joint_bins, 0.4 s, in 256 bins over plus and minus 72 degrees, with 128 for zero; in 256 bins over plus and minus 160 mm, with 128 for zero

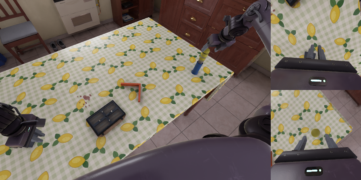R joints 51 69 -33 56 -72 -20 82, 555 -640 216, 40 -14 -91, -34 -94 0, 66. L joints 106 65 -127 115 -67 -3 -150, 400 301 130, 0 0 -100, -95 31 0, 13. Torso joints 756. Base. Head -20 55. Camera 123 -26 696, 54 -20 -82, -34 -94 0

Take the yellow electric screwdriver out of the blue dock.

130 120 124 114 137 127 118 153 128 128 128 128 128 128 128 31 128 128 128 128 128 128
